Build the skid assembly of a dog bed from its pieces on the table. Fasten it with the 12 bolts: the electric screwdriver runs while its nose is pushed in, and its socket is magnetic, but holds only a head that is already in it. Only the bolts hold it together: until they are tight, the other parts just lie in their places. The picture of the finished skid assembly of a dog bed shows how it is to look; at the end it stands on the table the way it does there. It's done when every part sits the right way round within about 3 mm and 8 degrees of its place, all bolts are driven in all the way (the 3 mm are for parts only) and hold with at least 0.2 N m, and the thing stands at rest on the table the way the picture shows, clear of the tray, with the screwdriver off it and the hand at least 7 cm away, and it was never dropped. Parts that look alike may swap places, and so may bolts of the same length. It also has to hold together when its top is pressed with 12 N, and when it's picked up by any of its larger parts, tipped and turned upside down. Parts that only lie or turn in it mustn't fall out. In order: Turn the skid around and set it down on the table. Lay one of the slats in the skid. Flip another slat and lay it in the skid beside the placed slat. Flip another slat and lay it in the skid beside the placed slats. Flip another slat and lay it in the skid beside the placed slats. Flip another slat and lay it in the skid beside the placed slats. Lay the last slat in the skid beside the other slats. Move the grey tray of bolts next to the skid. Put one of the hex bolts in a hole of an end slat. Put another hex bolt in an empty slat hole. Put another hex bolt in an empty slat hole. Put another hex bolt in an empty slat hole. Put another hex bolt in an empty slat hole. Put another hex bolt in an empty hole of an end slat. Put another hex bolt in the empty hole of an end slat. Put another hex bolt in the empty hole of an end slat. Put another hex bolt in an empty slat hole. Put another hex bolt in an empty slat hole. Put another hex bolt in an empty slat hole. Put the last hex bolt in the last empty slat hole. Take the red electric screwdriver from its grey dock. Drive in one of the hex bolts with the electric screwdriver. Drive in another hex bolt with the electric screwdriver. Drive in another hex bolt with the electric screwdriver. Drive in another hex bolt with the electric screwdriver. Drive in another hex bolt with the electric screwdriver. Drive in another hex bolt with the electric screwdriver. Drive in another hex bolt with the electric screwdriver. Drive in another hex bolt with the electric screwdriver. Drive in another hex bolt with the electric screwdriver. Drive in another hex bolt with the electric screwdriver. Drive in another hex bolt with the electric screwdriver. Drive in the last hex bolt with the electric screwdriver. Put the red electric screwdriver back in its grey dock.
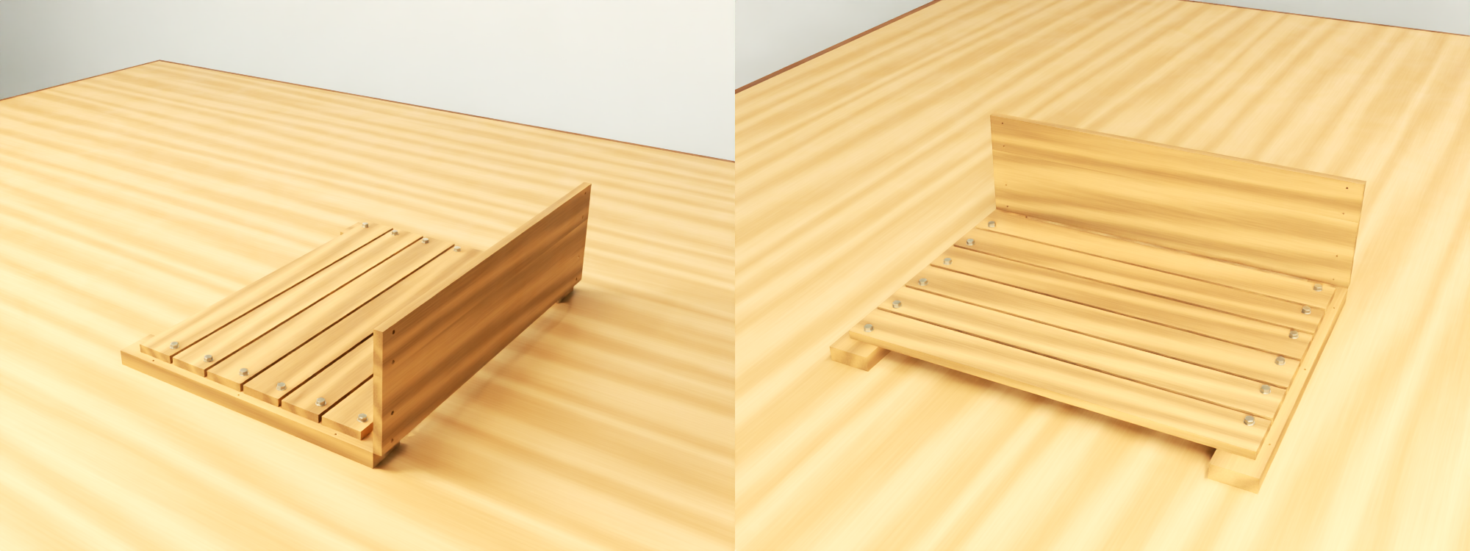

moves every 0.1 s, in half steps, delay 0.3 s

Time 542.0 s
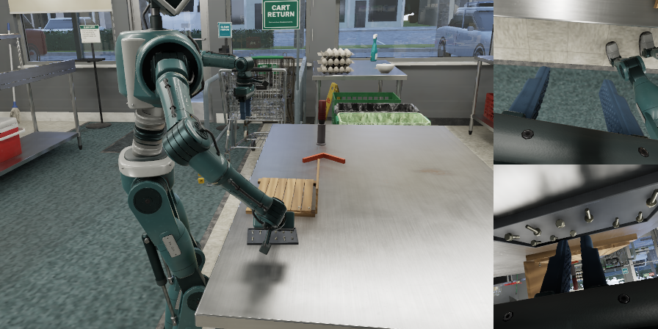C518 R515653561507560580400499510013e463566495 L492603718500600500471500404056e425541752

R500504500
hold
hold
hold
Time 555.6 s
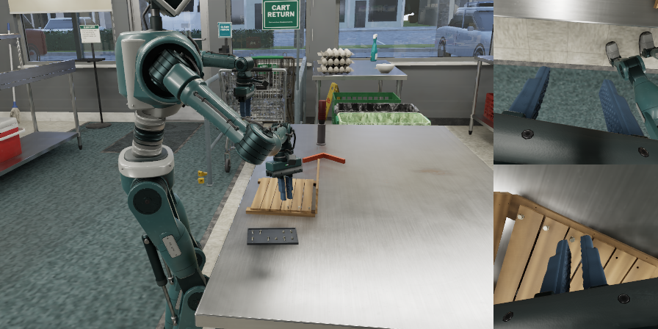C518 R526643595503600491410499456013e499577528 L492602718500600500471500404056e425541752

R499498489531518510500
R499498486531518510500
R497498485532516509500
R496498483532518509500
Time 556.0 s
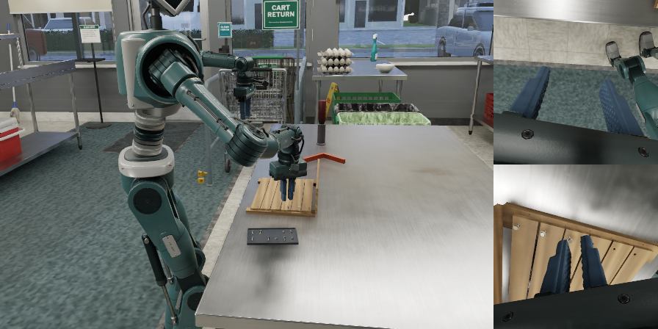C518 R526642592494599514405499468013e493575518 L492603718500600500471500404056e425541752

R494498479533518507500
R494498476532516506500
R494500471531516503500
R492498467531518503505
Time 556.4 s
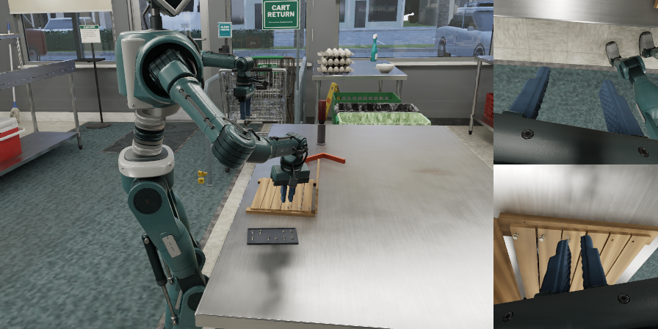C518 R525642589491592539402499481013e484572508 L492603718500600500471500404056e425541752

R490498457533518502500
R486498443533516502500
R480500425528514501500
R476498411521512500500
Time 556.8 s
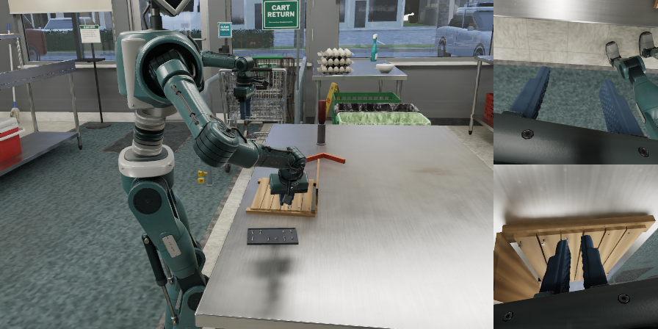C518 R523641582495579561400499494018e474567499 L492603718500600500471500404056e425541752

R474496401514508499500
R474502401511504499504
R477514414510504501500
R484528433508504499500e490500497
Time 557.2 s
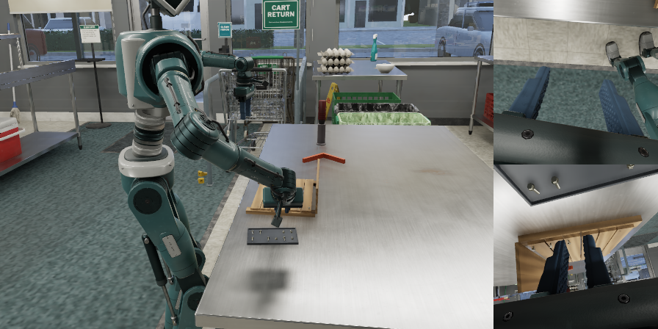C518 R519641564503567575400499505018e464558492 L492603718500600500471500404056e425541752

R492538464507502498500
R498538490506502500500
R499524502
hold
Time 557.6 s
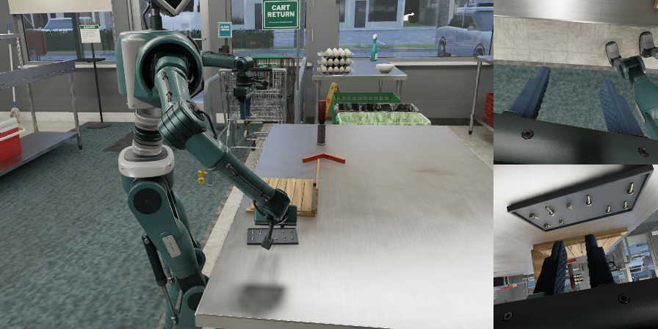C518 R514646546506561579400499508022e461558491 L492603718500600500471500404056e425541752

hold
hold
hold
hold
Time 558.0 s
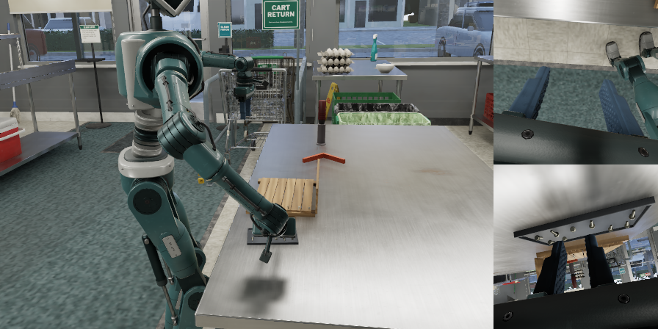C518 R514650546506560580400499508022e461561492 L492603718500600500471500404056e425541752

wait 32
R500500500500500500494
R502504507
R504510517500498500496
R505512522
R503512521
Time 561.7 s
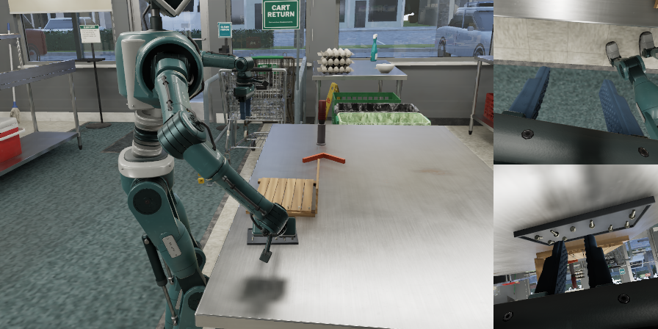C518 R514650546506560580400499508016e461561492 L492603718500600500471500404056e425541752

R502512513
R499512504
R498508499
R498506499
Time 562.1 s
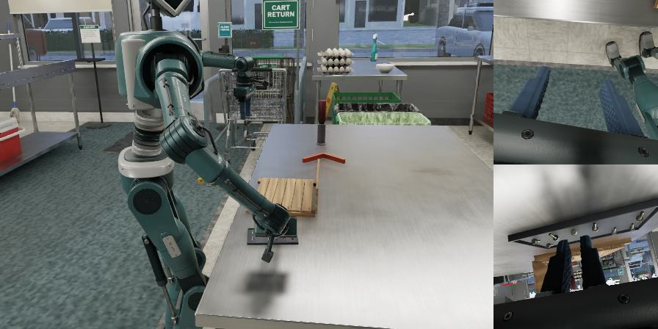C518 R515652551505560580400499507012e462565494 L492603718500600500471500404056e425541752

hold
hold
hold
hold
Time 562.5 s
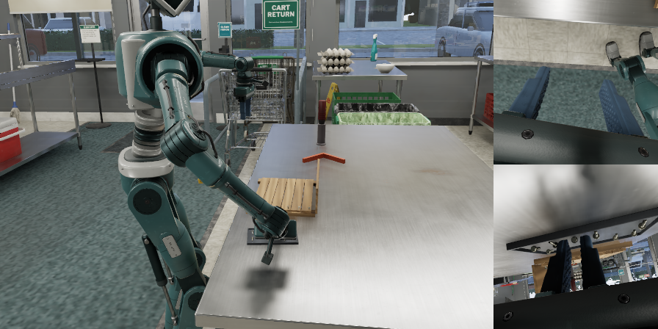C518 R515654551505560580400499507012e462566494 L492603718500600500471500404056e425541752

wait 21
R500502500500500500488
hold
hold
hold
R500490500497498500500
R502472501494496500500
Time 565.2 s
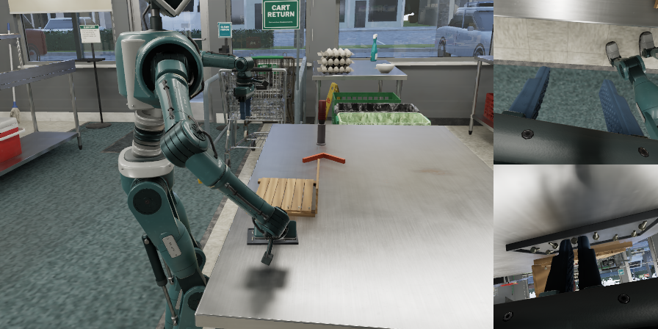C518 R515654551506560580400499507006e462566494 L492603718500600500471500404056e425541752

R502462510489490501500
R502468525480482501500
R504478535476478500500
R506486536474476499500
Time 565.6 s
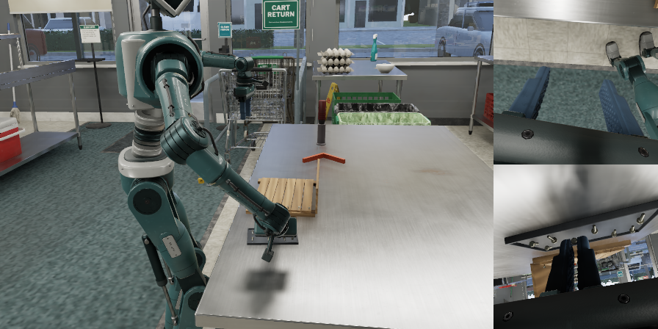C518 R515650551503562578400499505006e463561492 L492603718500600500471500404056e425541752

R504490538473476498500
R503494542473478495500
R500496543473478495500
R500496540474478493500
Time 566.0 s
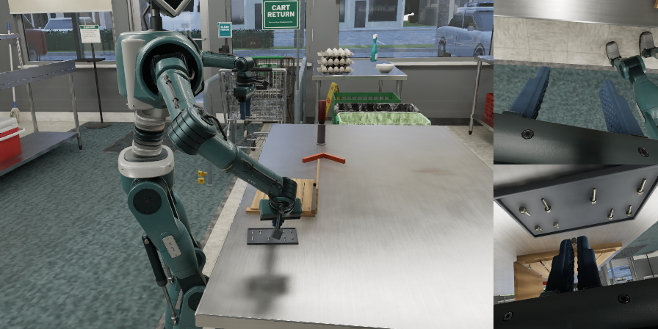C518 R516646559491576565401499488006e469560493 L492603718500600500471500404056e425541752

R502496541475478492500
R503496542475478492500
R503496542474478491500
R504496541475476489500
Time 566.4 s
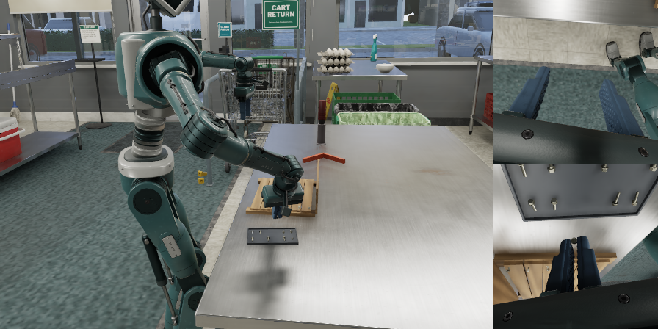C518 R516645568486588546404499472006e475564498 L492603718500600500471500404056e425541752

R506496542475476489500
R503496542476478488500
R502496544478478486500e539522547
R503496542478478486500
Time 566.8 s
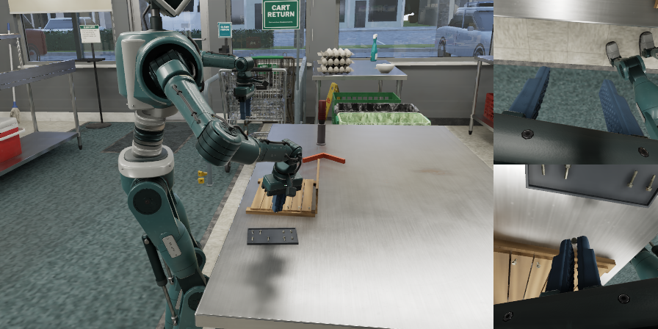C518 R517644577486596526411499455006e483572506 L492603718500600500471500404056e425541752

R503498542477478483500
R502500541479478482500
R500500540480478483500
R500500540480476483500
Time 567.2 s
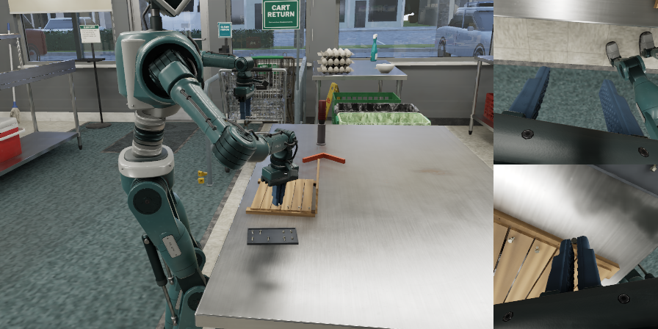C518 R518643587494600506420499441006e491577518 L492603718500600500471500404056e425541752

R500506534483478483500
R498516527487484484500
R498518517491488489500
R499510507
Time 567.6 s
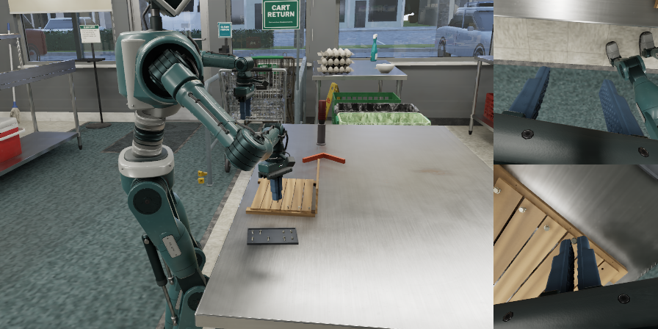C518 R518643596508599491431499427006e496581529 L492603718500600500471500404056e425541752

hold
hold
hold
hold
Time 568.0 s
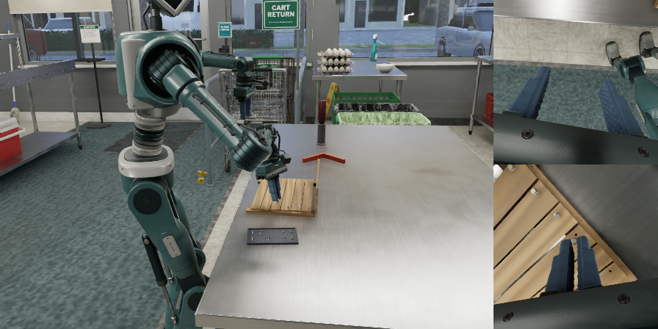C518 R518646599515598486436499423006e497583533 L492603718500600500471500404056e425541752

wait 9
R500502500
R499508502
R499512502
R497514500
R498512499
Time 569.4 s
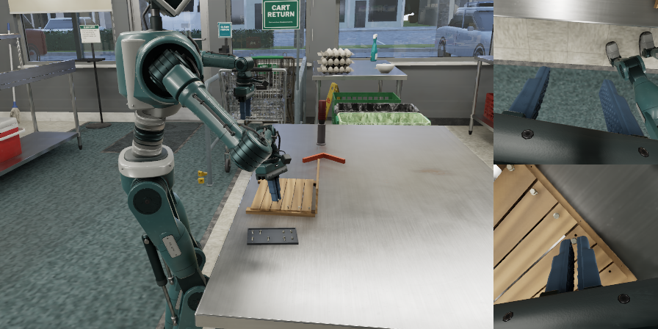C518 R518646599515598486436499423006e497583533 L492603718500600500471500404056e425541752

R500510500
R501508498
R501506498
hold
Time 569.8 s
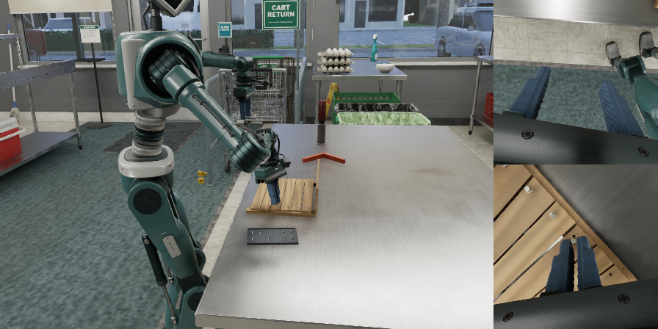C518 R518649599515598486436499423006e496584533 L492603718500600500471500404056e425541752

R504502498
hold
R505504497
R505504497
R507504495
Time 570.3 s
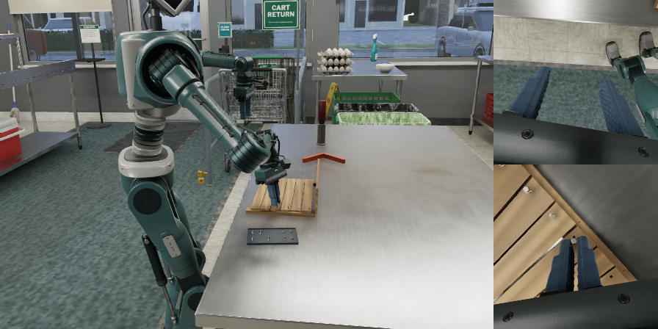C518 R518650599515598486436499423006e496584533 L492603718500600500471500404056e425541752

hold
R503502497
R504500495497500497500
R503502497494500492500
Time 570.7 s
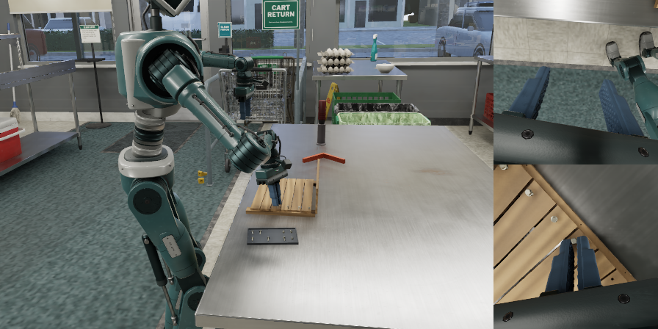C518 R519650598515598487437499423006e496584533 L492603718500600500471500404056e425541752

R498502499491502489500
R497502500489502485500
R497502500489500485500
R497502500489500488500e506502521
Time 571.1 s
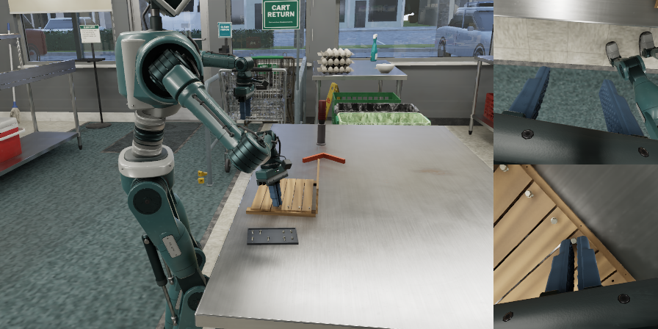C518 R519650598518597484436499423006e496585534 L492603718500600500471500404056e425541752

R497502500491500489500
hold
hold
hold
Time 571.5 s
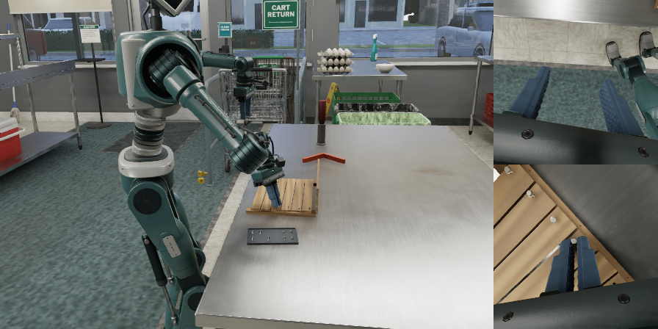C518 R518650598528593476436500423006e497586538 L492602718500600500471500404056e425541752

hold
hold
hold
hold
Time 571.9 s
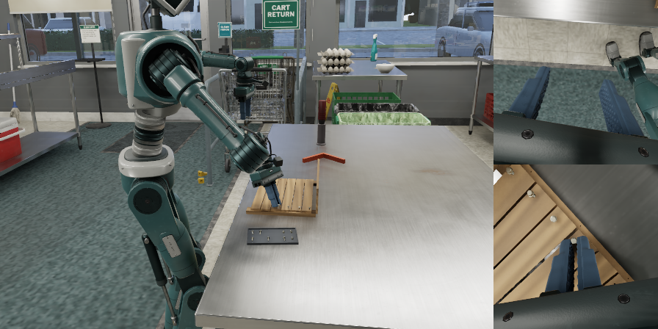C518 R518651598530592475436500423006e497586538 L492603718500600500471500404056e425541752

hold
hold
hold
hold
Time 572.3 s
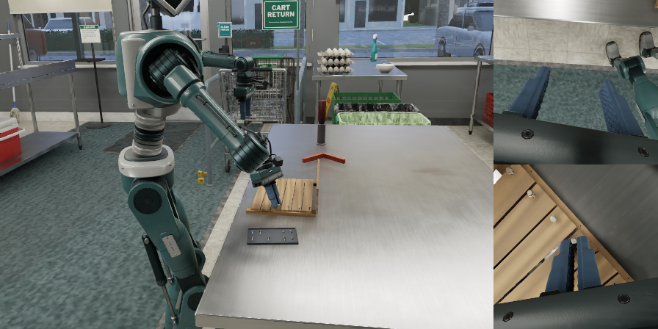C518 R518651598530592475436500423006e497586538 L492603718500600500471500404056e425541752

hold
hold
hold
hold
hold
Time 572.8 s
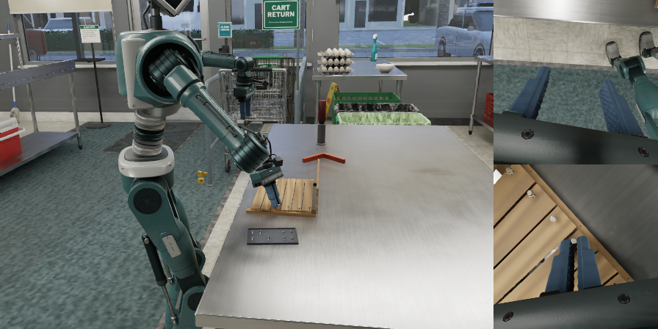C518 R518651598530592475436500423006e497586538 L492603718500600500471500404056e425541752

R500500500499500502514
R500500500499500502507
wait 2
R500492500
R499474502503502503500
R498466496509508508500
